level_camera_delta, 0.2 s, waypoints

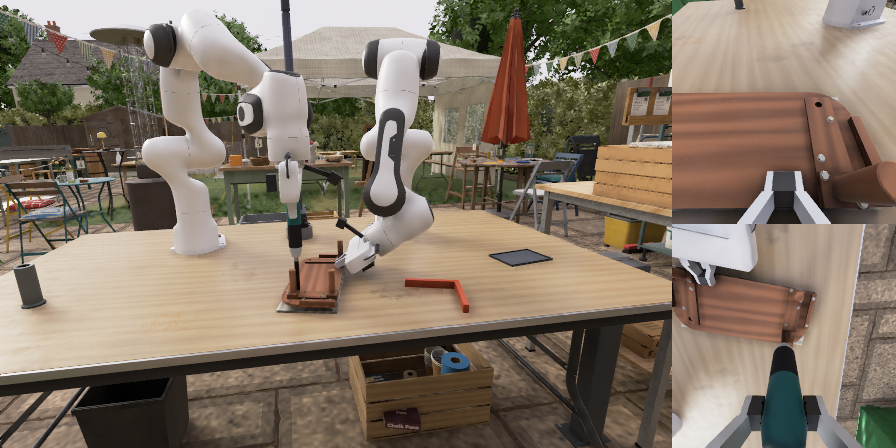R -99 160 756, 1 100 0, 8 0 -100, 31. L 0 346 916, -85 52 8, 10 1 99, 0. Camera 380, -1 25 97, 100 3 0

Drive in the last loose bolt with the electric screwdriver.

R499501500500500499491 L500506502500500499501
